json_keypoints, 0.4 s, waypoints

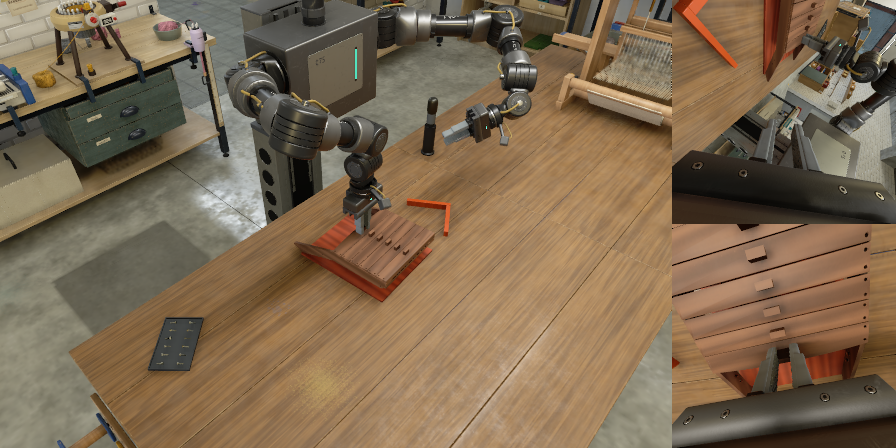R 407 -193 91, 0 0 -100, 7 -100 0, 17. L 420 157 213, -52 -77 -36, 1 -43 91, 22. Base. Camera 1085 -961 1008, -53 53 -66, 72 70 -3
{"right": {"points": [406.4, -192.8, 210.9, 405.4, -174.4, 90.9, 407.8, -210.9, 90.8]}, "left": {"points": [482.9, 249.4, 255.9, 420.3, 147.7, 231.7, 420.1, 165.5, 193.9]}, "base": [0.0, 0.0, 0.000]}

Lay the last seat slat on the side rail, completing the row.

{"right": {"points": [405.6, -193.1, 210.6, 404.1, -168.0, 90.6, 407.5, -217.5, 90.5]}, "left": {"points": [483.0, 249.4, 255.9, 420.4, 147.8, 231.6, 420.1, 165.6, 193.8]}, "base": [0.1, 0.0, 0.000]}
